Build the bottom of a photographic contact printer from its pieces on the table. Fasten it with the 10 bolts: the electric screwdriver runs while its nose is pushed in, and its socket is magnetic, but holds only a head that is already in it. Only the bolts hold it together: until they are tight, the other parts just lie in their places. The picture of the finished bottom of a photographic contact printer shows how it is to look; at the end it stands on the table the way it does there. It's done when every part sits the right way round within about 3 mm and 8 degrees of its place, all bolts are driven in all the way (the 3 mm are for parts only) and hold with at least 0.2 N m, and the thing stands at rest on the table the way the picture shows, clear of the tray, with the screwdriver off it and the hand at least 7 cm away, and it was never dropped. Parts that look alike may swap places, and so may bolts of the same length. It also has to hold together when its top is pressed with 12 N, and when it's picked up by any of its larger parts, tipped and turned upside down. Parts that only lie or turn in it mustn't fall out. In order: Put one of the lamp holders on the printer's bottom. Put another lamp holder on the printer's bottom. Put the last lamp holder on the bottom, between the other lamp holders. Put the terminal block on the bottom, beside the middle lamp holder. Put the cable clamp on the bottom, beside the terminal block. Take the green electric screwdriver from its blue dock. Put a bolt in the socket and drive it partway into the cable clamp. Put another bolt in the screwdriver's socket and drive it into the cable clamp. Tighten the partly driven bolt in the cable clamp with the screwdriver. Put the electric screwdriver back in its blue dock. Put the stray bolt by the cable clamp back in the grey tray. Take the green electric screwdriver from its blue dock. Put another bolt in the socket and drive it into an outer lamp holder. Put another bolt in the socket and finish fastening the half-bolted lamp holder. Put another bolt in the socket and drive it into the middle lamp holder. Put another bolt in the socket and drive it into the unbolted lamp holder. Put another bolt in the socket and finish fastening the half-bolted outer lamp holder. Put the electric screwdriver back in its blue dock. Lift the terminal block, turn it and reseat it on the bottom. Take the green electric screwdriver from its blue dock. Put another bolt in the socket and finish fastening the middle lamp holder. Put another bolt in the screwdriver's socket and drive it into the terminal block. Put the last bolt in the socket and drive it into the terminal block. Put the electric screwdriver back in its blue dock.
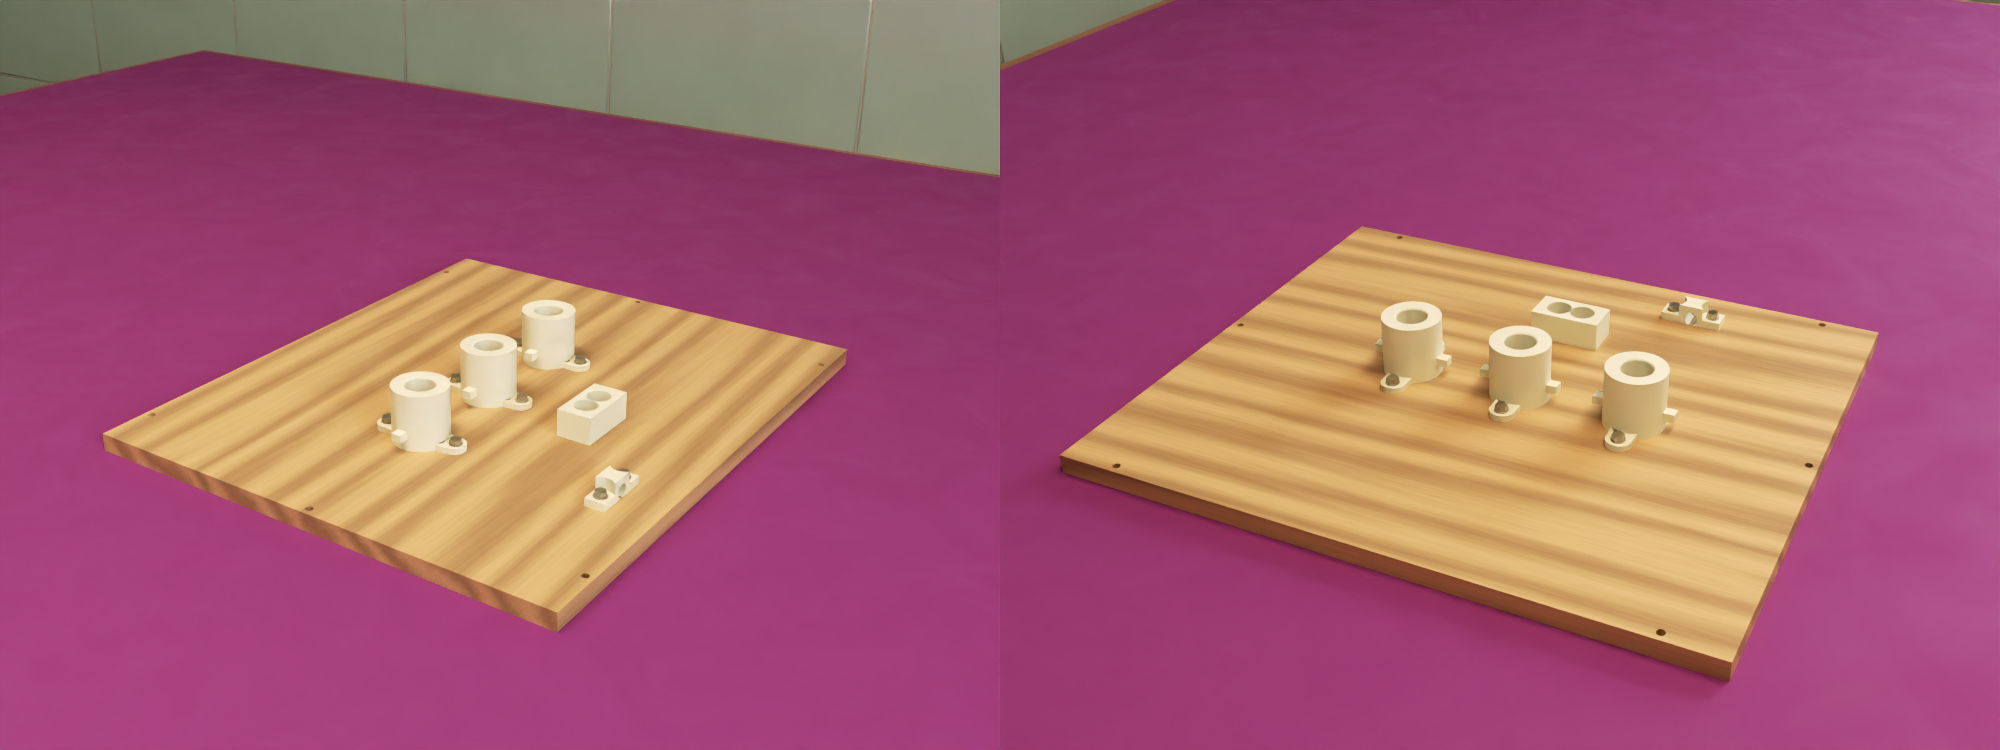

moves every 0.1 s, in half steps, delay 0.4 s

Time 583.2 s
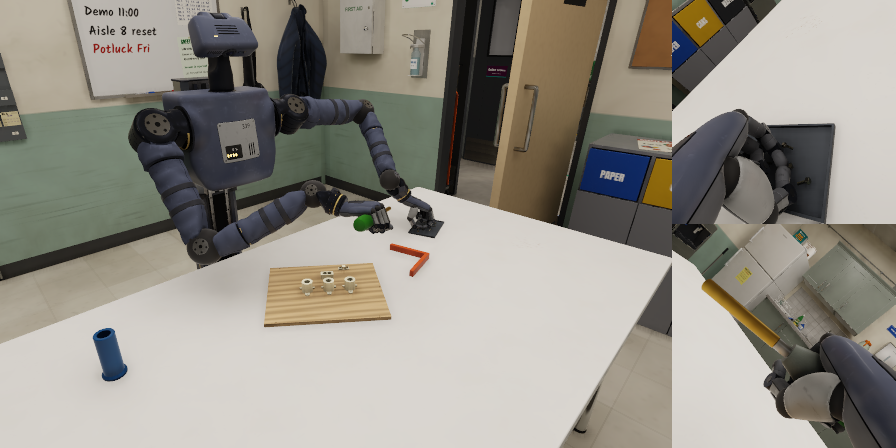C523 R531615489551580468581443485000t537565601i520534573m505533573r491529569l479528568e414620489 L578655587508598484401507489000t518460605i519446607m507456566r490459560l479460554e526560651

Ri501511483 L448466421486530525500i500502499
L447466415482534525500
Rr498512478 L447466410479534520500t500498499
L448468408475534517500
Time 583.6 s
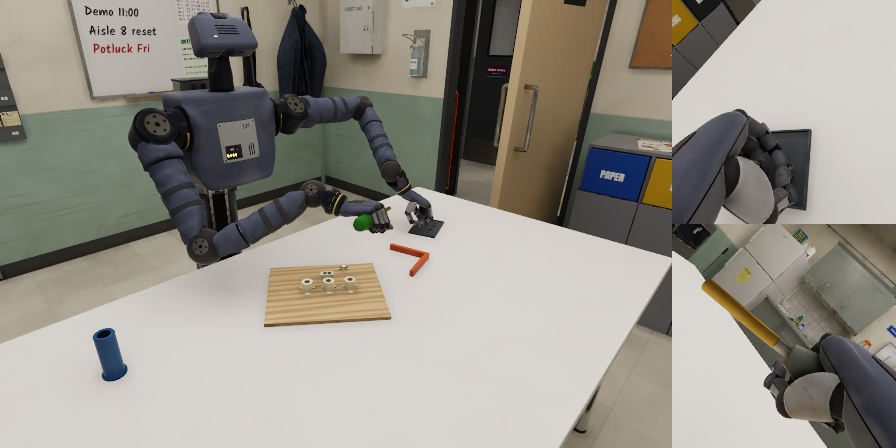C523 R531615489551580468581443485000t537565601i520534573m505533573r491529569l479528568e414620489 L572648579497598480400496499000t518460605i519446607m507456566r490459560l479460554e525557653

L449470407472534515500
Rm500508480 L455470413472532512500
Rt497505498 L461474425473528509500
L468478442476522506500
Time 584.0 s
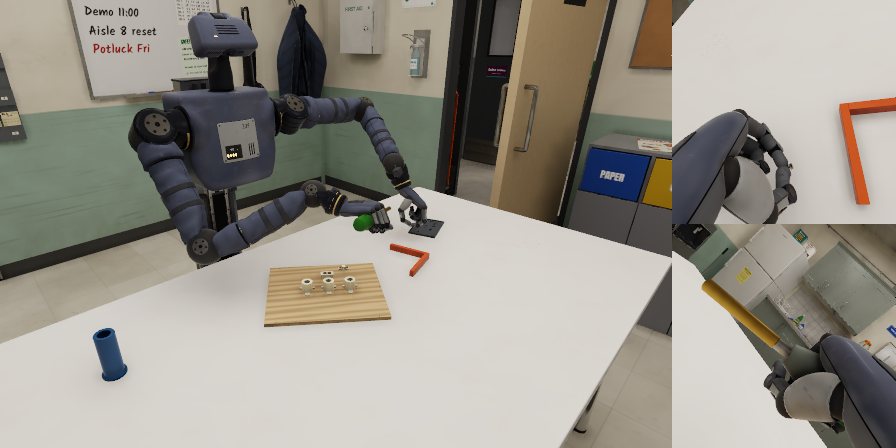C523 R531615489551580468581443485000t537565601i519535573m505533573r491529569l479528568e414620489 L560641561475593472405481524000t518460605i519446607m507456566r490459560l479460554e527558651

L475484461483514502500
L484490479490508503500
L493496490
Rr499513478
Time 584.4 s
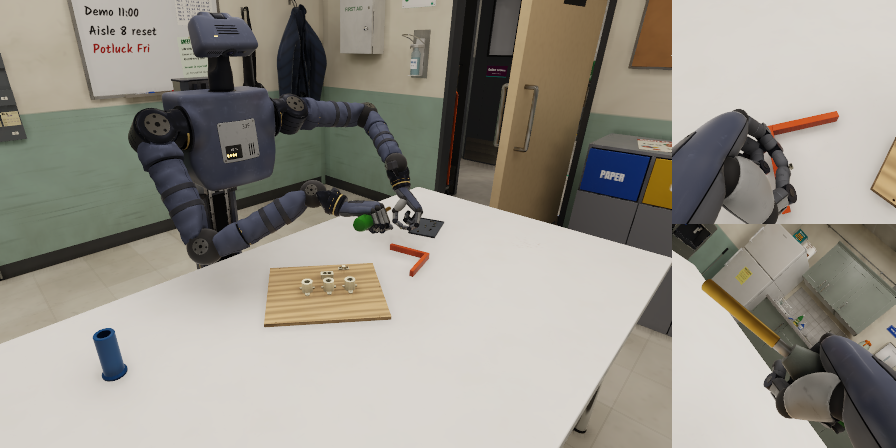C523 R531615489551580468581443485000t537565602i519535573m506533573r491529569l479528568e414620489 L550634542458583463415480549000t518460605i519446607m507456566r490459560l479460554e530563646

Rt497506496
L499498503499500498500
hold
L498500501
